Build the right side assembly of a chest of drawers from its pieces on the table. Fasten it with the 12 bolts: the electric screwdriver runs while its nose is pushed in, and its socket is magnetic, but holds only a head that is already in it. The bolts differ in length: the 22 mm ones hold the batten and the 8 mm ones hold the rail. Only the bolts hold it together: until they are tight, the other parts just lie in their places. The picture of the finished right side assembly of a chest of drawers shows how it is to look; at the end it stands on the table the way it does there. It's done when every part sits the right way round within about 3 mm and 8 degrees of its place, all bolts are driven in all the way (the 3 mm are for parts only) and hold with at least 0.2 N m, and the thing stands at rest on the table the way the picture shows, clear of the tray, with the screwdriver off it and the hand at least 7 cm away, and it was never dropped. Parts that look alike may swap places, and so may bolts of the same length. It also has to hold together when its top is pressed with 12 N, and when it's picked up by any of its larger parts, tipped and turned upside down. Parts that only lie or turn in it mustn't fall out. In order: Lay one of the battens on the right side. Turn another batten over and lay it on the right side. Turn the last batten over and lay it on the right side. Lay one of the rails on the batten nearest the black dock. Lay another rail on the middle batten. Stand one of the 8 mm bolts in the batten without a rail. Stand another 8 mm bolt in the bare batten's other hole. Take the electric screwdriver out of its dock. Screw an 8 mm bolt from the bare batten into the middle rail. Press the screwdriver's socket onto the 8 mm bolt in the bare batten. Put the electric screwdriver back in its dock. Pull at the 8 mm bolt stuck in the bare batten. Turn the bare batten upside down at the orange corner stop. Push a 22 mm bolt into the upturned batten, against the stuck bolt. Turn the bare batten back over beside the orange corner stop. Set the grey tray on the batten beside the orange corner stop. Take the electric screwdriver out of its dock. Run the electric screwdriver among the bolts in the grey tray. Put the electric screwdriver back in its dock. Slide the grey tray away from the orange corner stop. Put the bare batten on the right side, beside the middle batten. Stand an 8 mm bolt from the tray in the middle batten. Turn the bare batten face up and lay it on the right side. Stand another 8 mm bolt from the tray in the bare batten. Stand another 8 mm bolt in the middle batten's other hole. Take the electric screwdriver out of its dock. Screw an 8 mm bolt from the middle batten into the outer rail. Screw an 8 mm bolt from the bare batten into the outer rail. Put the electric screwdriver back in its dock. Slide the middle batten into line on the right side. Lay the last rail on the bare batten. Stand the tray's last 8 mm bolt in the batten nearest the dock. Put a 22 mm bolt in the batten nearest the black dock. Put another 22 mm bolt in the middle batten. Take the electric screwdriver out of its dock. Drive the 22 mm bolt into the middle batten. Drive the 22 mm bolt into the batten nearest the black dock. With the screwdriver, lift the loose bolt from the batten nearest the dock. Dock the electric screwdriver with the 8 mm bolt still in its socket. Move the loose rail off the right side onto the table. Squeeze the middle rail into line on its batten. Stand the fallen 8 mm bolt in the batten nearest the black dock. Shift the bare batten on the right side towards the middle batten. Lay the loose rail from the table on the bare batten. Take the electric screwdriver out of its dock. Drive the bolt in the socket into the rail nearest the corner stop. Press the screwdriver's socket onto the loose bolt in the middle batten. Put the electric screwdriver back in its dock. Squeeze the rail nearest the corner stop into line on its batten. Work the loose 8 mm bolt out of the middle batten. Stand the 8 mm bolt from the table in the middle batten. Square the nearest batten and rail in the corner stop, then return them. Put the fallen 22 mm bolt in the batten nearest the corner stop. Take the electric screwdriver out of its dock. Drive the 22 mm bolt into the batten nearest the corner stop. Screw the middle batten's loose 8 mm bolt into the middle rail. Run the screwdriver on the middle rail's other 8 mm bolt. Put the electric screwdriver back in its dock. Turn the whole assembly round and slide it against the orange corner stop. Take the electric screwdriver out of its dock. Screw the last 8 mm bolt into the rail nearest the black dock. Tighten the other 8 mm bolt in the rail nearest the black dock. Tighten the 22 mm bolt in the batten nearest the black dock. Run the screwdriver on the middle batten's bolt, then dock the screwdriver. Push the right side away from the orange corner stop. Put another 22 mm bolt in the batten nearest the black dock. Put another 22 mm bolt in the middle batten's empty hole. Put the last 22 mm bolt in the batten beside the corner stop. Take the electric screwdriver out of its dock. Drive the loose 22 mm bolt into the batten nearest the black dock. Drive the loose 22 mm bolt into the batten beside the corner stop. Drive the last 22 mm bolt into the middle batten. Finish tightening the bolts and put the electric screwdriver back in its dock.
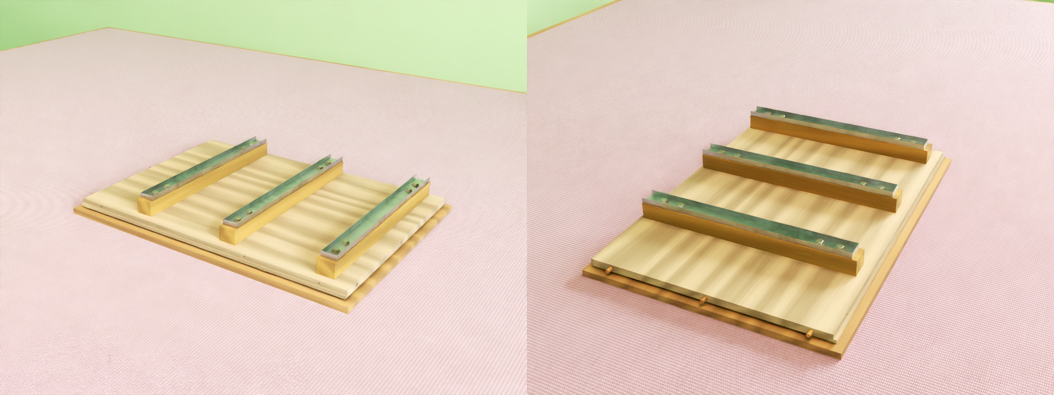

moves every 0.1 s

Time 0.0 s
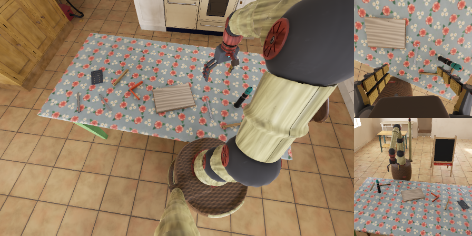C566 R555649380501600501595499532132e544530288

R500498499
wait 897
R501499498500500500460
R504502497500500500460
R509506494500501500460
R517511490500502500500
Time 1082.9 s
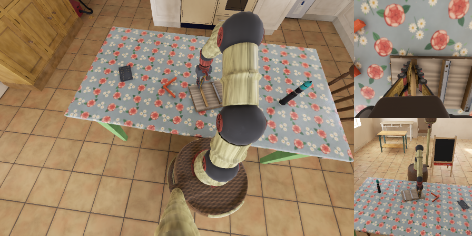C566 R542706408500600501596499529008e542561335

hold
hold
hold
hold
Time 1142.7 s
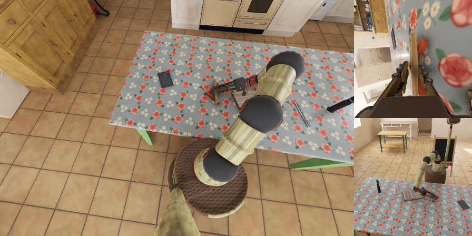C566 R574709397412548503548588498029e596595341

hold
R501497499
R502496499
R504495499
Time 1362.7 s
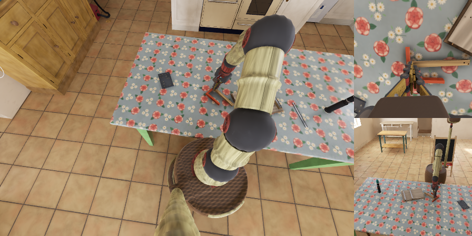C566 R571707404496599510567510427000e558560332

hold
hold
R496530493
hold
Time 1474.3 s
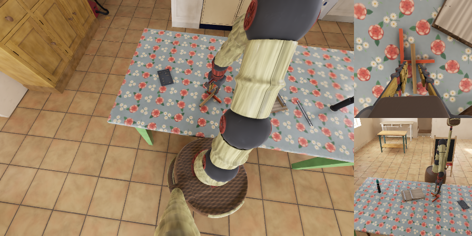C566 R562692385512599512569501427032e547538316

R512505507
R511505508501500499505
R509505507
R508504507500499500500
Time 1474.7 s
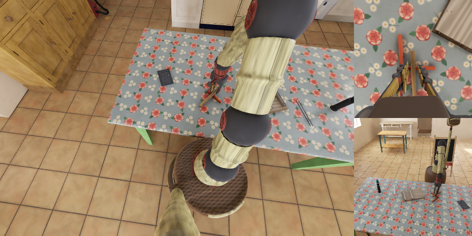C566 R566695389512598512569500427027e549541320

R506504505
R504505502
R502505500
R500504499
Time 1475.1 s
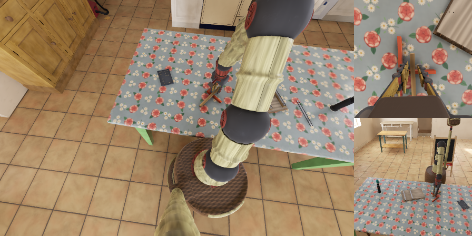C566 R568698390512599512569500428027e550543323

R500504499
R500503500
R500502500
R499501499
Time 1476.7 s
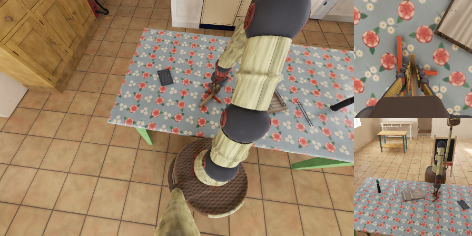C566 R568700390512599513569501428014e551544325

hold
hold
hold
hold
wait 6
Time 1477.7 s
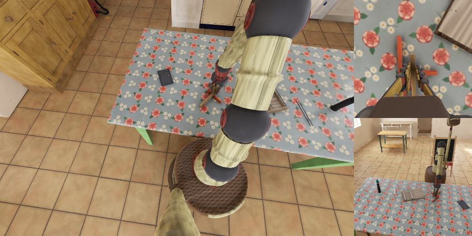C566 R568700390512599513569501428014e551544325

hold
hold
hold
hold
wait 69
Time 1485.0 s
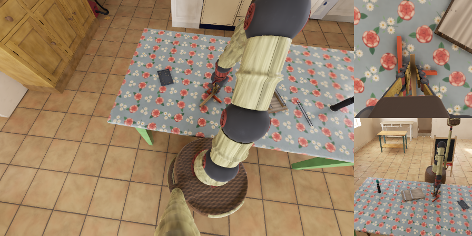C566 R568700390512599513569501428014e551544325

R500497498501500500500
R500497498503500501500
R500497498504499502500
R501497497505499504500
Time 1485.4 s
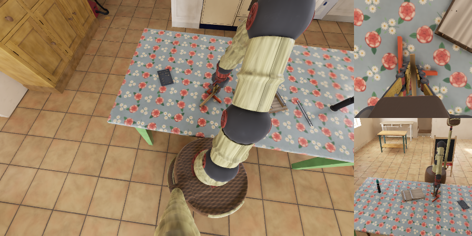C566 R568700390510598516570505428014e551543323

R501498497505499505500
R501497497506498505500
R501497497505498504500e508497499
R501497497505499505500
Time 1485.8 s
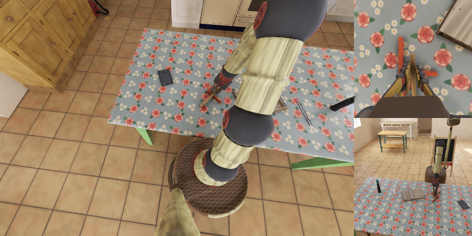C566 R569700389502597524570516431014e554543321

R502499497505499505500
R502499496505499505500
R502497496505499504500e506503493
R502497496505498503500
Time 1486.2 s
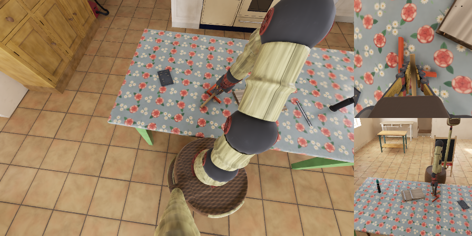C566 R570700388497595530570524432014e557543318

R502499497504499503500
R501498497
R501498497501499502500
R501499498501499501500
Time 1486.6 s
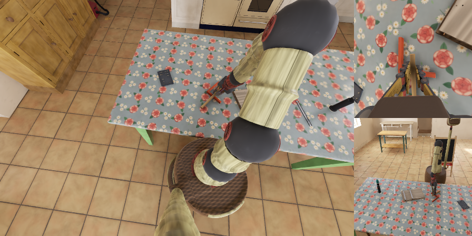C566 R571700387492594533570529435014e558545314

R502500497
R502498497
R501498497
R501498497
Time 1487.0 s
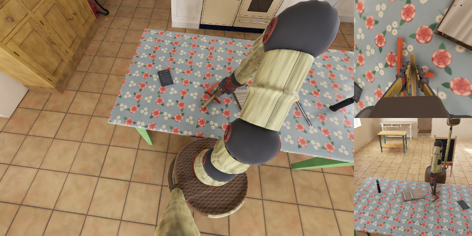C566 R572701387492594534570529435014e559545313

R501498497
R501498497
R501498497
R501498497
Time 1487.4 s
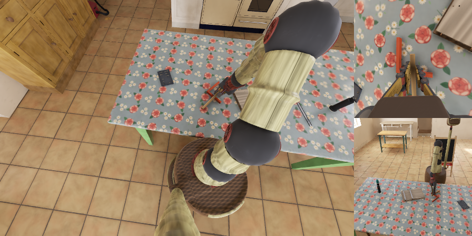C566 R572700386492594534570529435014e559545313

R500499497
R500499497
hold
R500498498
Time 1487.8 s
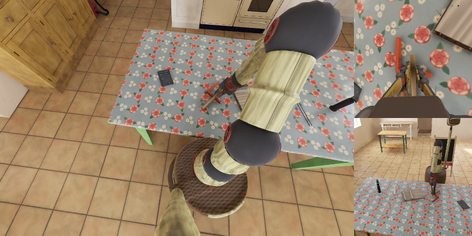C566 R573700385492594534570529435014e559545312

hold
hold
hold
hold
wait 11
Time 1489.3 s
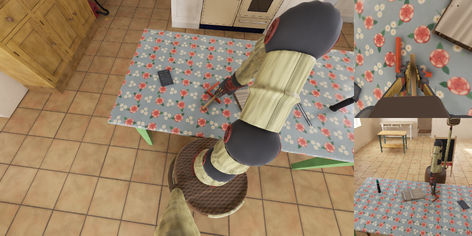C566 R573700385492594534570529435014e559545312

hold
hold
hold
hold
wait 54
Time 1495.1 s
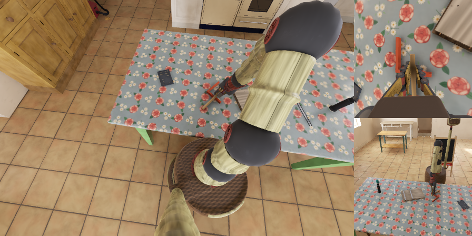C566 R573700385492594534570529435014e559545312

hold
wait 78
R500498498501500501500
R501498498503500502500
R501498497504499503500
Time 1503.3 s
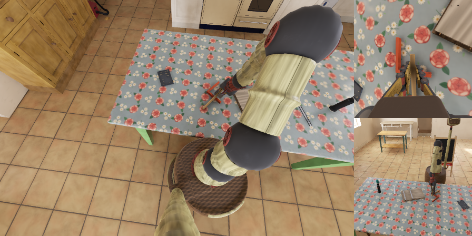C566 R573700385491593536569532435014e560546311

R500498497504499503500
R500498498503499503500
R501498498503499503500
R501499498503499503500
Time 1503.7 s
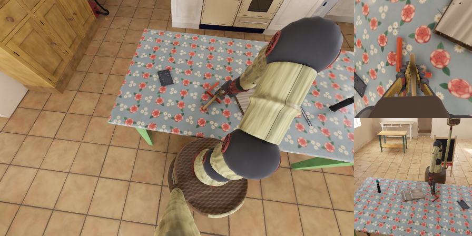C566 R573700384486591540569538438014e560548307

R501499497504499503500
R501498496504499503500
R501498497504499503500
R501498497503500503500
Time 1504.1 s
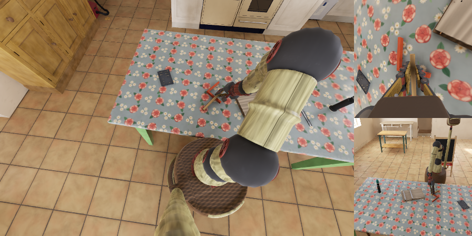C566 R574701384481588544568544441014e562551304

R501498498503500503500
R502498498504499503500
R501499497504499503500
R501499497504499503500
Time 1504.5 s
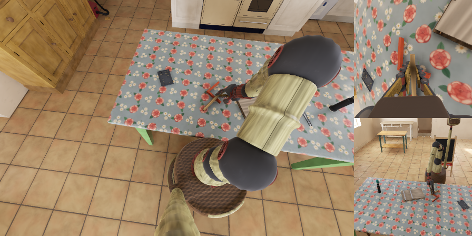C566 R575701383477585548566550444014e563553302

R501498498503499503500
R501499497504499504500
R501499497504499504500
R501499497505499505500
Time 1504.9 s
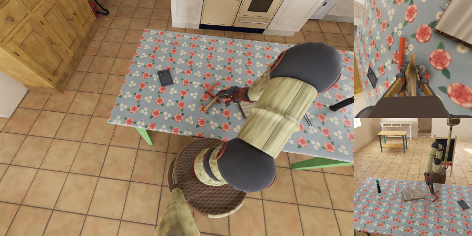C566 R575701383471580552564557448014e565556301

R502498497505498505500
R502499497505499505500
R502499497505499505500
R501500497505499506500
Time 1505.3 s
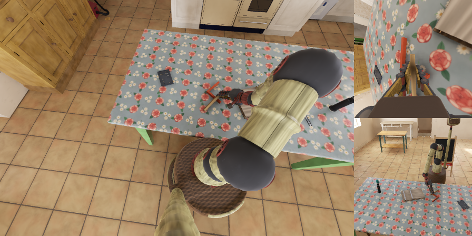C566 R576701382464574557560565454014e569559301

R502499497505499506500
R501499498504499505500
R501500498504499505500
R501500498504499505500
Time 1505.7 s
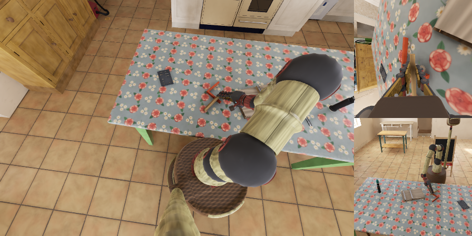C566 R577702381457567561555573459014e574563302

R501499497504499504500
hold
R499499498501500501500
hold
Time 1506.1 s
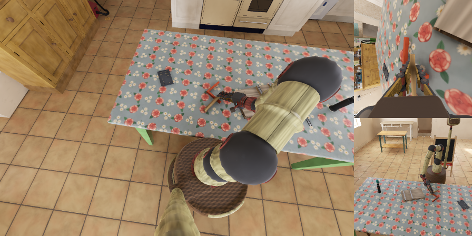C566 R577702381455564562553576461014e576565302

R500498499
hold
hold
hold
hold
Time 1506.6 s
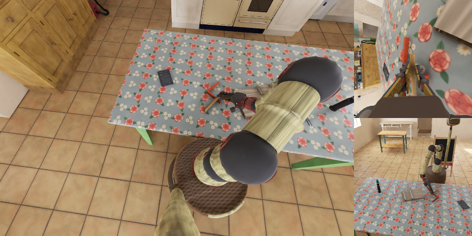C566 R577702381455564562553576461014e576565302

hold
hold
hold
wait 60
R500499499501500501500
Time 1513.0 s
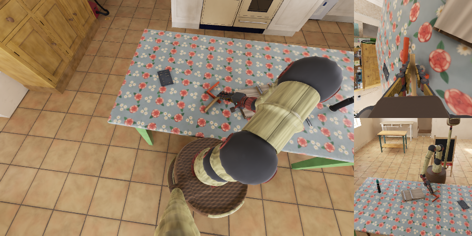C566 R577702381454563562553576461014e576565302

R501499499502499503500
R501499498504499504500
R501499498505499505500
R501500498505499505500
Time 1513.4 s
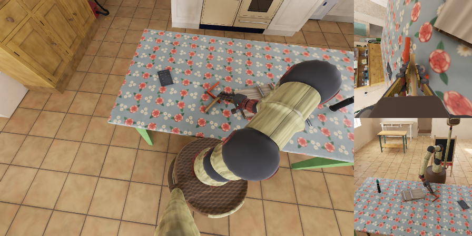C566 R578703380450557565548581466014e579568303

R501500498505499505500
R500500498504499506500
R500499498505499506500
R501499498505499505500
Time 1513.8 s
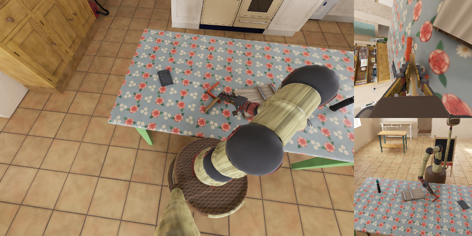C566 R578703380444548567542587473014e584573304

R501500498505500505500
R501500498505500506500
R500500498505499506500
R500499498504499505500
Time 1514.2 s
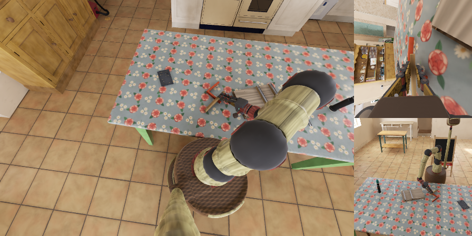C566 R578704380440539570535591479014e589579305

R500499497504499505500
R501499497504499504500
R500499498504500504500
hold
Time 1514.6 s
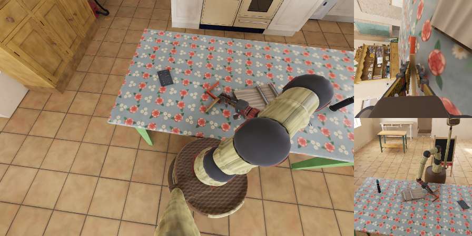C566 R578704379437531571529594484014e593584306

R499499499501500501500
hold
hold
R500498499
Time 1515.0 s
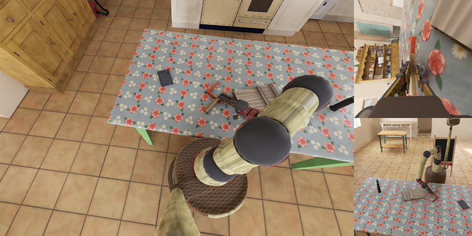C566 R578704379437531571529595485014e593585306

hold
hold
hold
hold
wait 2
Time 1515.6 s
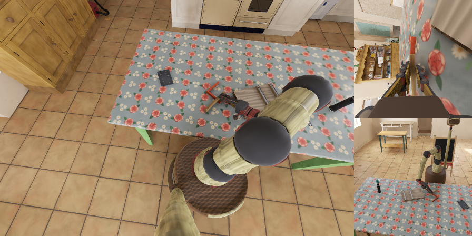C566 R578704379437531571529594485014e593585306

hold
hold
hold
hold
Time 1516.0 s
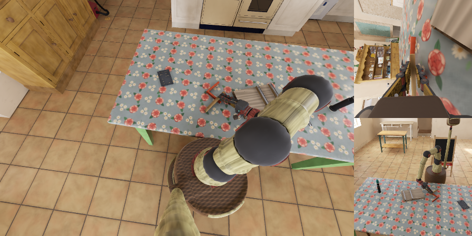C566 R578704379437531571529594485014e593585306

hold
hold
hold
hold
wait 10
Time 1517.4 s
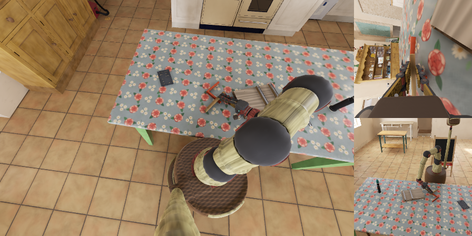C566 R578704379437531571529594485014e593585306

hold
hold
hold
hold
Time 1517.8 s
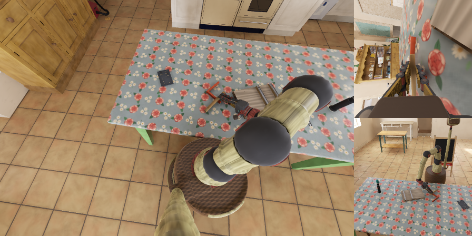C566 R578704379437531571529594485014e593585306

hold
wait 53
R500499499501500499500
hold
hold
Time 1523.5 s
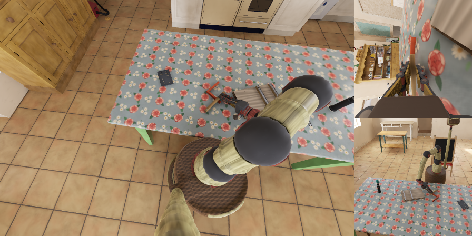C566 R579704379437531571529594485014e593585306

hold
hold
hold
hold
hold
hold
hold
hold
hold
R499498499
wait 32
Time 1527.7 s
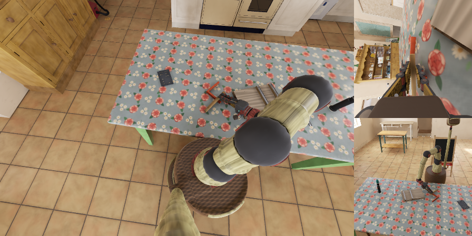C566 R578704379437531571529594485014e593585306

hold
hold
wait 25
R500499499500500500500
R500500499499500501500
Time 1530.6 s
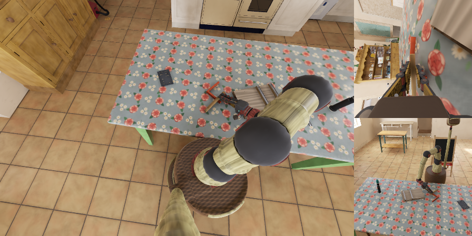C566 R579704379437531571529594485014e593585307

hold
hold
hold
hold
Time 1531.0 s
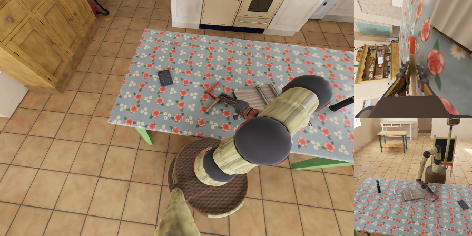C566 R579705379437531571528595484014e594585307

hold
hold
hold
hold
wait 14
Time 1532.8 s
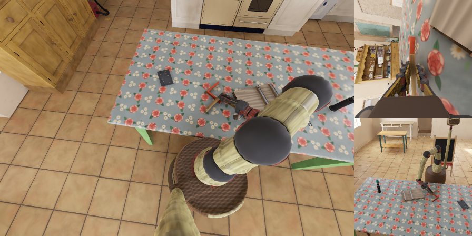C566 R579705379437531571528595484014e594585307

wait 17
R499499499
R499500499499500501500
hold
hold
